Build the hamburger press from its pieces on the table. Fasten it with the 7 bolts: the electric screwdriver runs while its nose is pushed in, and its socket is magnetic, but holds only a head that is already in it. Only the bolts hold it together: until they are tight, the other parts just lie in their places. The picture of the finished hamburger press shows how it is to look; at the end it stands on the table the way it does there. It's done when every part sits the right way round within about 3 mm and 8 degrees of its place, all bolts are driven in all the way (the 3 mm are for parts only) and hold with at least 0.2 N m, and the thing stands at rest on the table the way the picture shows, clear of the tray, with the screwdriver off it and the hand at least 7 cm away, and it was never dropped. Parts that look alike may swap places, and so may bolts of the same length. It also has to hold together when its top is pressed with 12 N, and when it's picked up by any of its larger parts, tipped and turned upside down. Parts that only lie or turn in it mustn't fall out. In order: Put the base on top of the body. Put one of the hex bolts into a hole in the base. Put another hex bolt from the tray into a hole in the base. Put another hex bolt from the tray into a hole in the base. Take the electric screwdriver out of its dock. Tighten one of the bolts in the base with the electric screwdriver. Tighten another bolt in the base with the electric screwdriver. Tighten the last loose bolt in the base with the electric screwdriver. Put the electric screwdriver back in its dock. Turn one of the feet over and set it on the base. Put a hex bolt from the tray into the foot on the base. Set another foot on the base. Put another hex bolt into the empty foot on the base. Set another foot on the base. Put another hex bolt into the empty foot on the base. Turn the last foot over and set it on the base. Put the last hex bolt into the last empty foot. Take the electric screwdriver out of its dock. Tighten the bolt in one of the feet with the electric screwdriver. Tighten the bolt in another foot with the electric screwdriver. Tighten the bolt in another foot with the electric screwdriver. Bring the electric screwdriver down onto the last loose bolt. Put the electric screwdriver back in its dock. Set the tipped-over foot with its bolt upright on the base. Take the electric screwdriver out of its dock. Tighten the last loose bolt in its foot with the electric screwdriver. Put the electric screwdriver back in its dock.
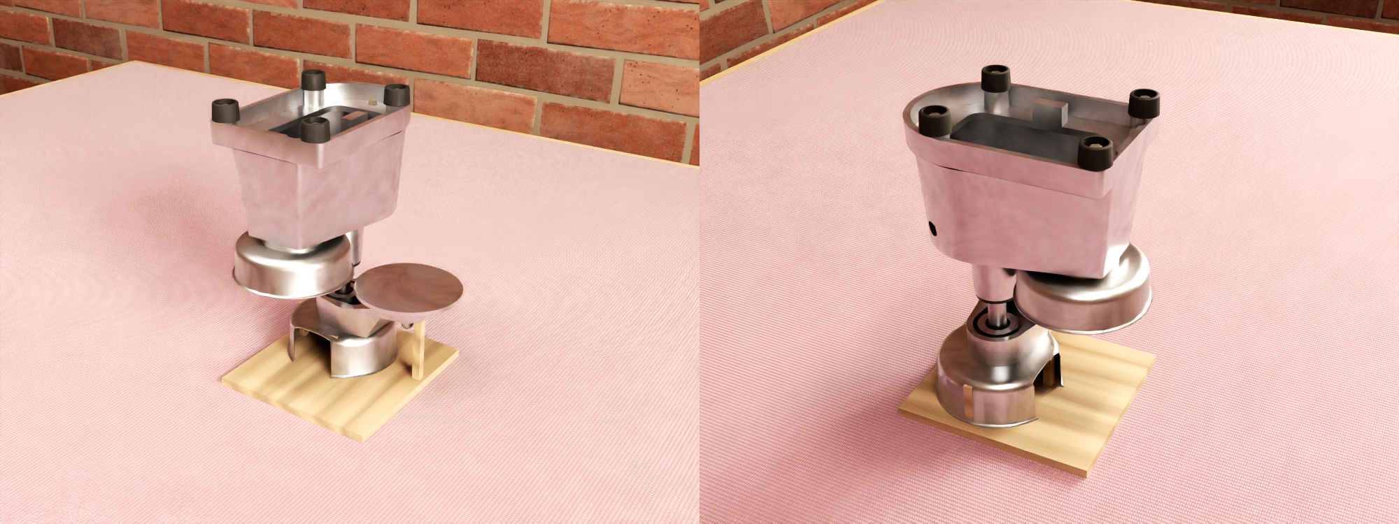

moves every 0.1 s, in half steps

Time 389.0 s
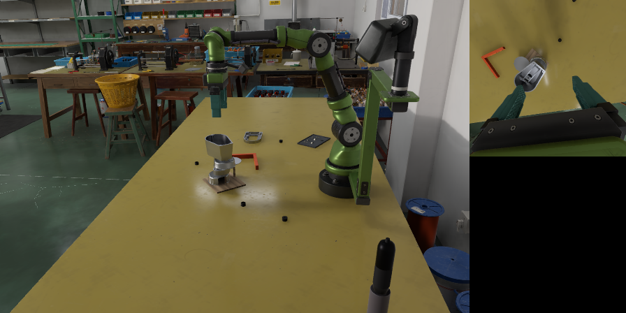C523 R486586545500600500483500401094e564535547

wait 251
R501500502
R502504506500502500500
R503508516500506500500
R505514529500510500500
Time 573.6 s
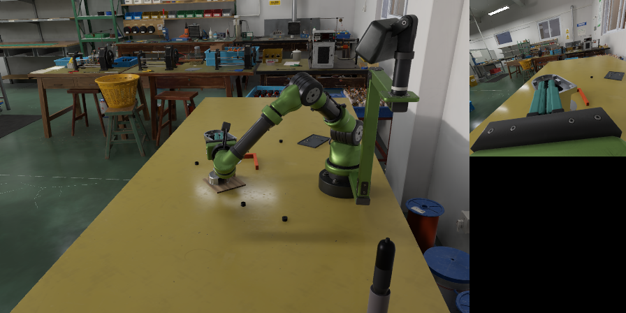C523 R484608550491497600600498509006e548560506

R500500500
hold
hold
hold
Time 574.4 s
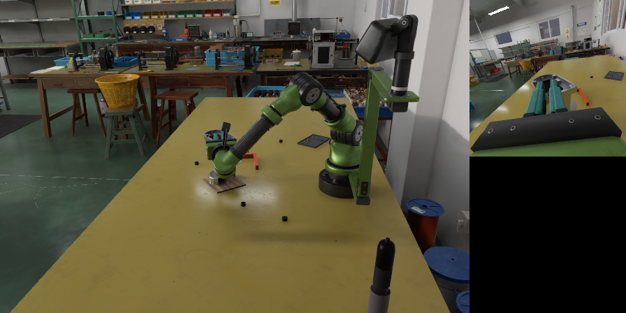C523 R484608550491497600600498509013e548560506

hold
hold
hold
hold
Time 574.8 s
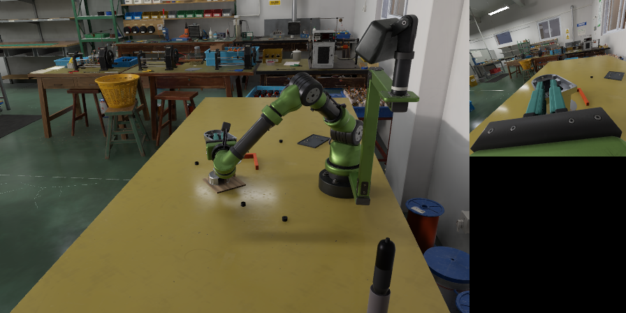C523 R484608550491497600600498509013e548560506

Re505504491
hold
hold
hold
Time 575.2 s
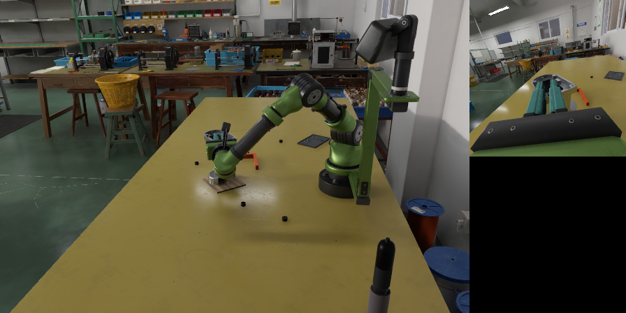C523 R484608550491497600600498509013e548560505

hold
hold
hold
hold
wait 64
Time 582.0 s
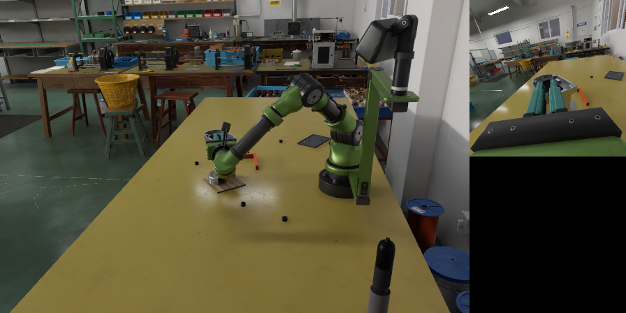C523 R484608550491497600600498509013e548560505

R500496500
R500492500e497492513
R500490500
R503486503498502501500e500488513
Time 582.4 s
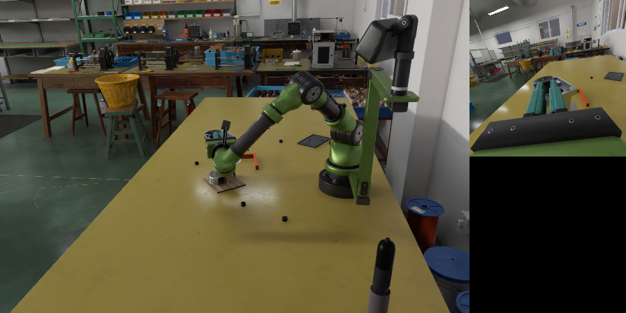C523 R484607550491497600600498509013e548559507

R507484505497504503523
R517482515497510505500e502482519
R530482525492518509500
R542484536489528514500
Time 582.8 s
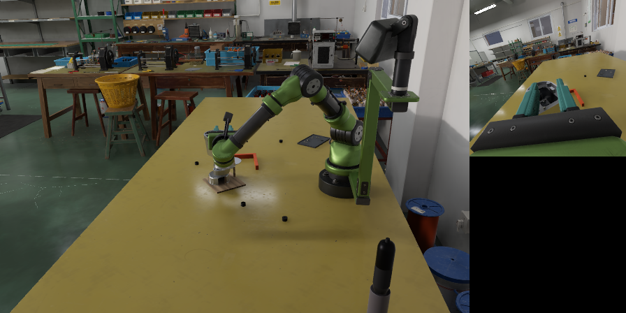C523 R489603554501502600600504499036e549555511

R553490547485534520500
R562494558483542524500
R570496561484548528500
R572500563485550530500
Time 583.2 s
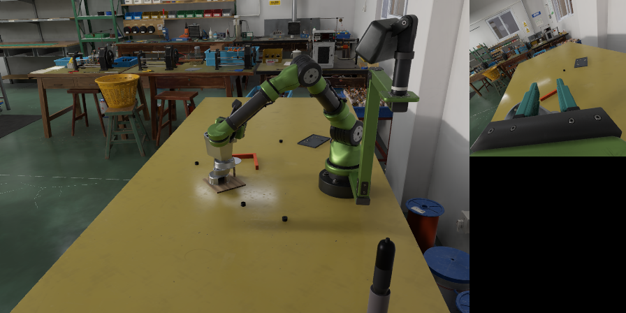C523 R504601567532517593591521465036e550549519

R572502563487550531500
R569504560488552533500
R567506557491552533500
R565508555495552532500
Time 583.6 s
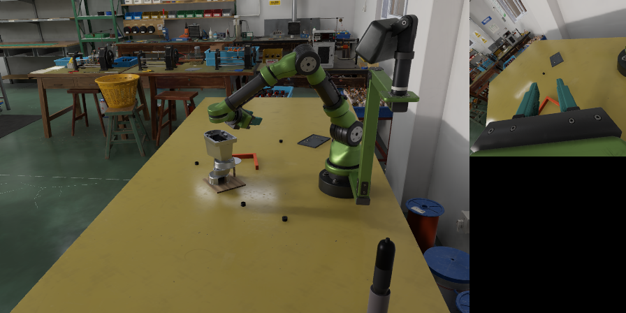C523 R519602581559536573563537432036e552544530

R563510552497552531500
R559512550498552530500
R557514549501554530500
R557516549504554530500
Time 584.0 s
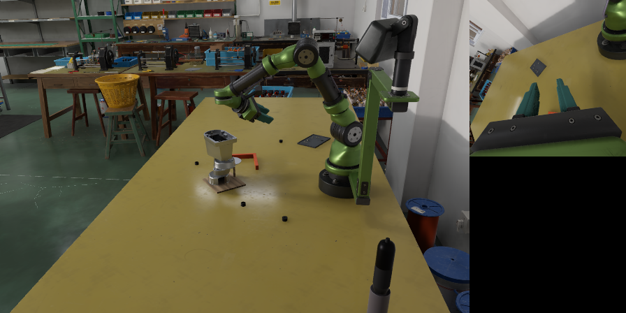C523 R532605592573551545520547414036e554540540

R554516551505552529500
R553518550507552528500
R551522547509554527500
R551524547510554528500
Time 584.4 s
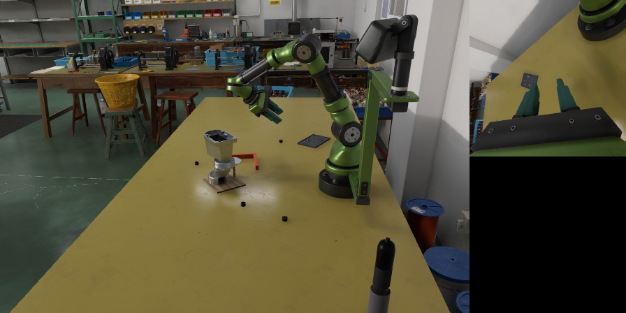C523 R544610603574565518474551418036e557538549

R549524548511554527500
R547526549512554524500
R546528550513556523500
R545528549515556521500
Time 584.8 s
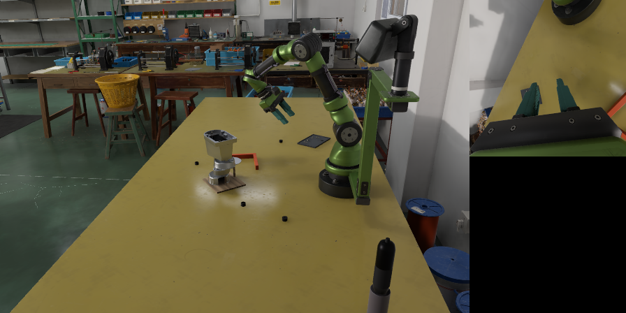C523 R555616614563578495434549444036e558538557

R543528547514554520500
R545530549515554519500
R546532550517556517500
R546532550517556517500
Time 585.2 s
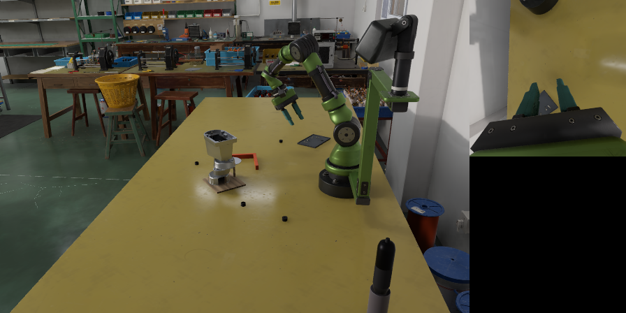C523 R564622623548586482413544478036e557540566

R543530550515556516500
R543532550515556516500
R543534553517558515500
R540536553518558513500
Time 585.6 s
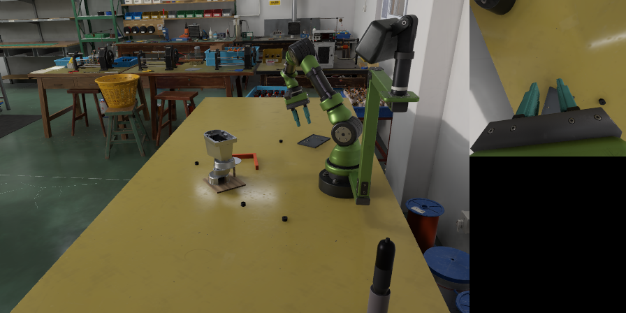C523 R574630636525594476410532529036e558544578

R540536550517556512500
R540538553517556512500
R540540555517558512500
R540542555516558510500
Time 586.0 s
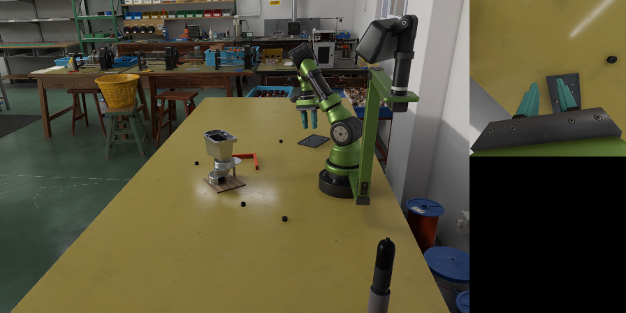C523 R583639648506598481430518569036e560550590

R540542555516558510500
R537542552516556510500
R535540549515552509500
R531534542513544507500
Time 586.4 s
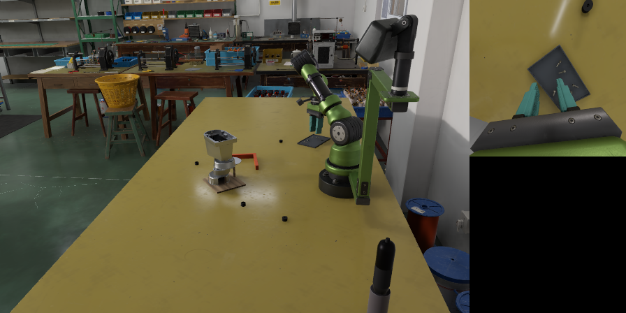C523 R592648659493599491464506593036e563557601

R525526534511534507500e506526526
R516520523508524504500
R511512514504516502500
R506506508503508500500
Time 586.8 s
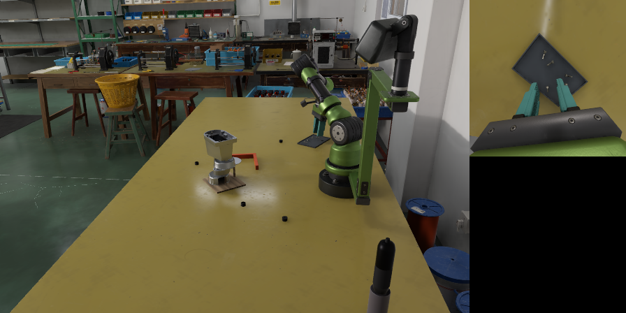C523 R596652664490599498480500598036e564562605

hold
R500500500500500500500
hold
hold
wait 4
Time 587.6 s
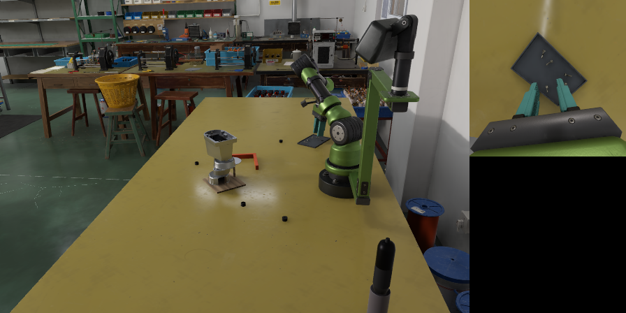C523 R596652664490599498480500598036e565562605

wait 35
R500500500500500500475
R500504500500502500500
R499506498500504500500
R500510497500508500500
R500514497500510500500
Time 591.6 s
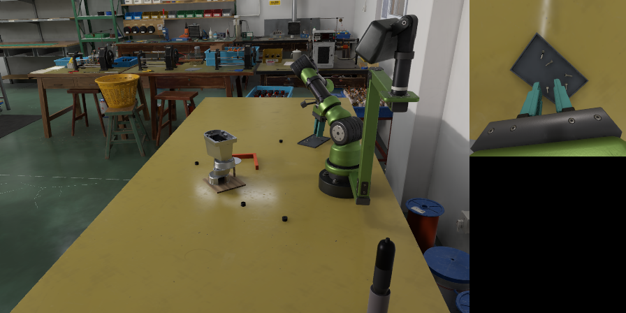C523 R595653664490599498484500599019e564563605

R500518497500510500500
R500520497500510500500
R502518499500508500500
R500516500
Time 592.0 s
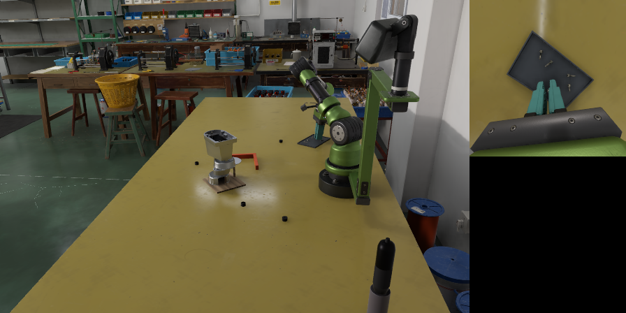C523 R596657664490599499491500600011e563565607

R502514499
R502512499
R500508500
R500506500
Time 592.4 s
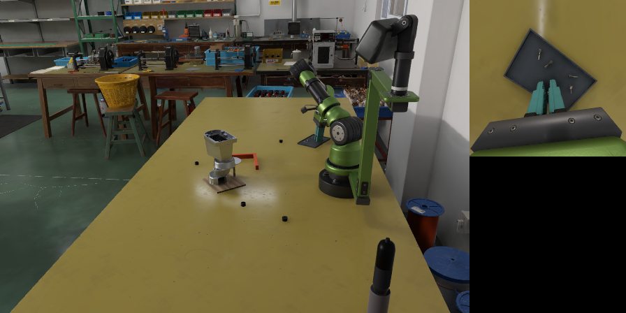C523 R596660663490599499491500600011e563566607

hold
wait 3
Re522482498
hold
hold
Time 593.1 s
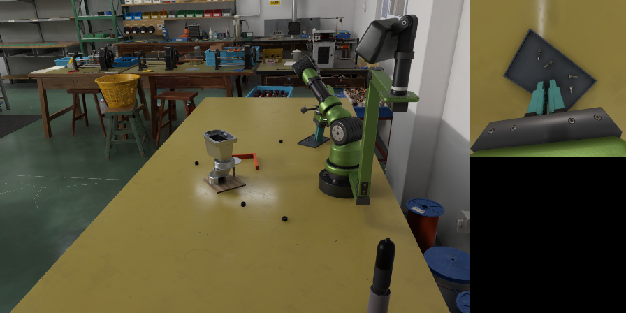C523 R596660663490599499491500600011e566564607

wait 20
R499502498500500500489
hold
hold
hold
hold
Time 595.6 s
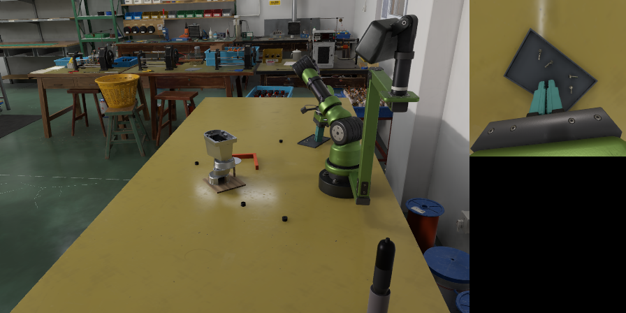C523 R596660663490599499491500600006e566563607

hold
hold
hold
hold
hold
hold
Re508496501
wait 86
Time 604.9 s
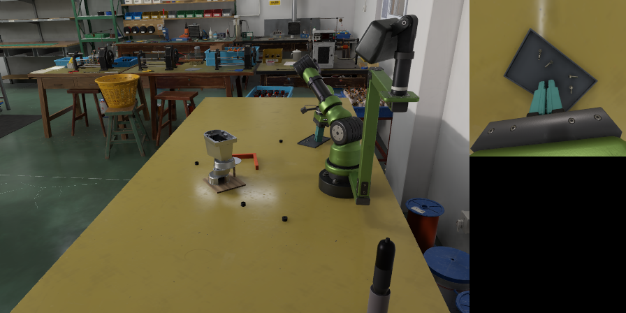C523 R596660663490599499491500600006e567563607

R497498500
R497492500
R500486500
R499480498500498500500
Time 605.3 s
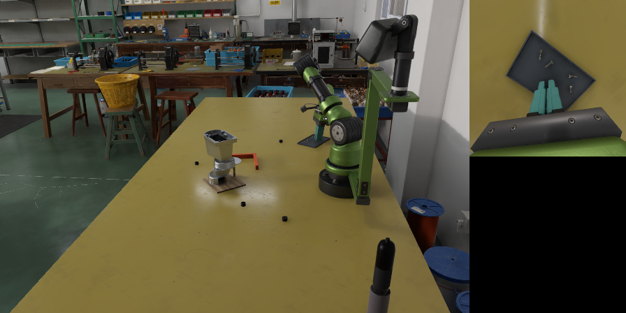C523 R595658663490599499491500600006e567562606

R496474495497494500500
R490468485495486497500
R481464477492476496500
R474460465489466496500
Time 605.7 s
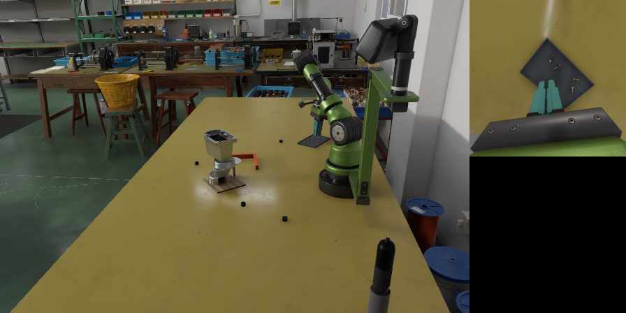C523 R593652660492600495481504598006e566558602

R468456457485458494500
R461454449482450491500
R458454444480444491500
R456454443480440491500
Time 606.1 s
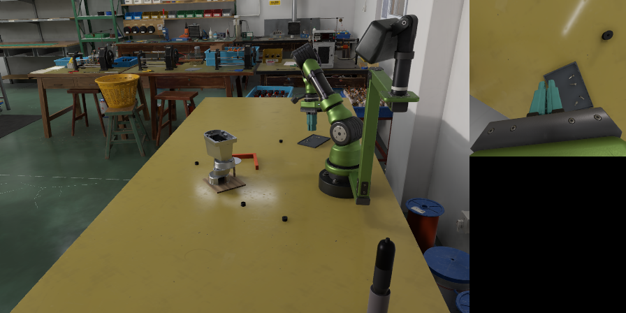C523 R584640648504598480442519579006e563551593

R458454444480440491500
R458456444480440491500
R459458443480440488500
R459462443480440488500
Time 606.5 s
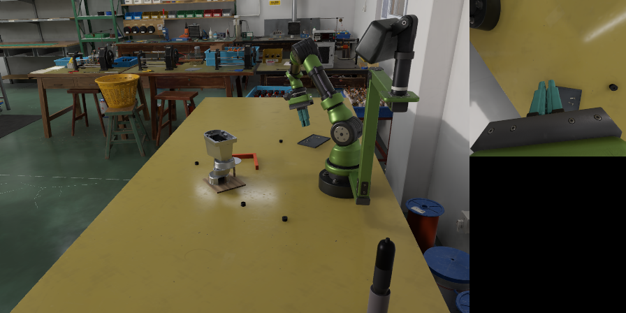C523 R574630635523593472416534542006e561545582

R459464446480440488500
R457466447482440487500
R457466447482442487500
R460466450482442487500
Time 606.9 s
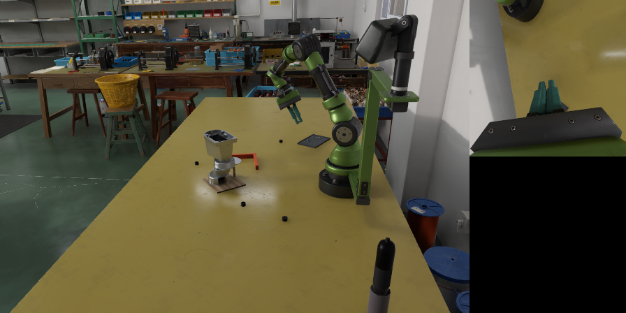C523 R565623623544586475411545496006e560540572

R461470452483442485500
R461470452485442484500
R458468454485442484500
R456470456485442484500
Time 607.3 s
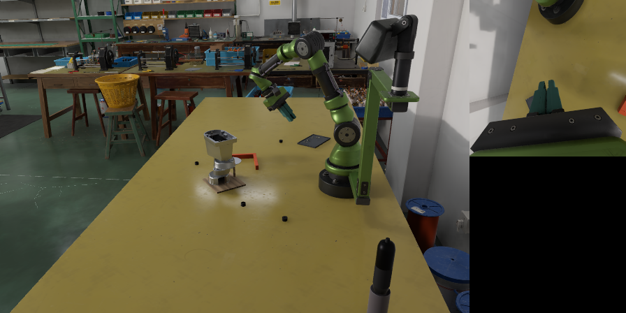C523 R556616613562578491429551452006e561537562

R456472456486442483500
R456472456488442482500
R456474456488442482500
R454476455489442480500
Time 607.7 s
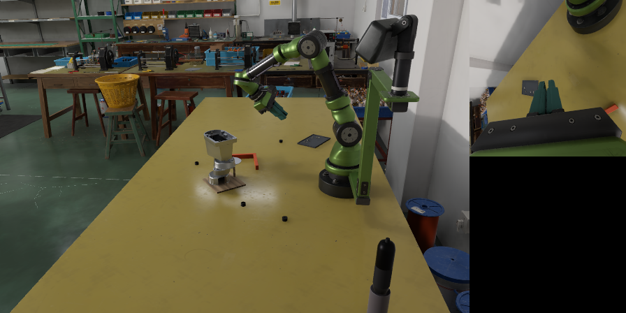C523 R546609603571568515465553423006e562536555

R451478455491442479500
R448480455492442478500
R446482456494442477500
R446484456495442475500
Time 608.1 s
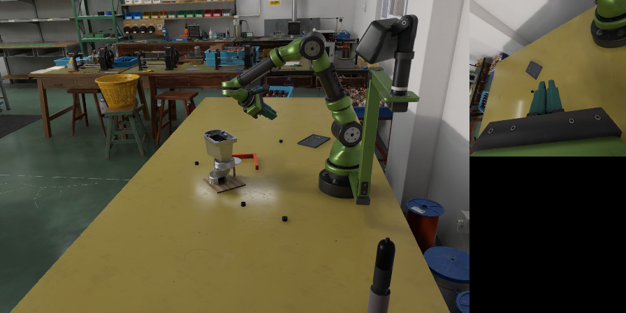C523 R534605593569557544513550415006e561536548

R445484454497442477500
R445486454500444477500
R444486456500444477500
R442488457501442476500
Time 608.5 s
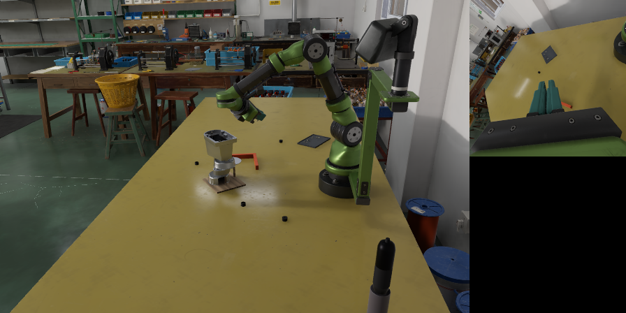C523 R522602583553547571556543430006e560537541

R442488454504442476500
R441490453508442478500
R438492452511442478500
R436494449511442478500
